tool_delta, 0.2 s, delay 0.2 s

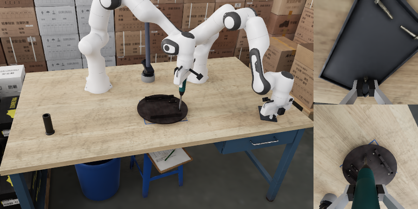R 177 748 1346, 0 100 0, -46 0 -89, 36. L 739 944 1327, 0 100 0, 92 0 40, 9. Camera 961, 2 56 83, 100 -4 0

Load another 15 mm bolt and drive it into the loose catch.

R500501493500500500491 L500501489500500500501
